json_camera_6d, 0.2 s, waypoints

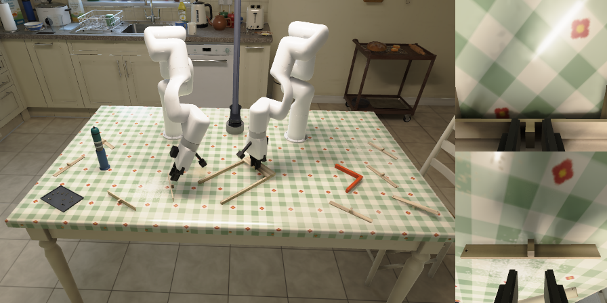R -219 92 1303, -44 80 40, 28 54 -79, 24. L 128 50 1420, 0 83 56, -62 -44 65, 20. Camera 891, 1 -82 -57
{"right": {"position": [-0.219, 0.092, 1.303], "rotation": [0.853, 0.240, 0.464, 0.277, 0.545, -0.791], "gripper": 0.024}, "left": {"position": [0.128, 0.050, 1.420], "rotation": [-0.785, 0.352, -0.510, -0.620, -0.442, 0.649], "gripper": 0.020}}

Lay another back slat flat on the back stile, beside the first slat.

{"right": {"position": [-0.219, 0.092, 1.303], "rotation": [0.853, 0.240, 0.464, 0.277, 0.545, -0.791], "gripper": 0.024}, "left": {"position": [0.128, 0.045, 1.417], "rotation": [-0.785, 0.352, -0.510, -0.620, -0.441, 0.649], "gripper": 0.020}}
